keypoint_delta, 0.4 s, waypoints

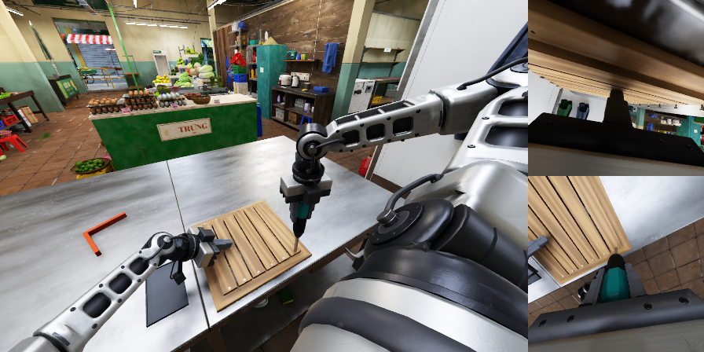R 98 346 346, 0 100 2, 97 -1 26, 32. L -117 494 366, 62 60 52, -64 0 77, 0. Base. Head -47 33. Camera 1293, 0 54 84, 100 0 0

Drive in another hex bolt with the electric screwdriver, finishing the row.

R500506501530499505468500488 L500503500496502503502502496 B500500500 E501500
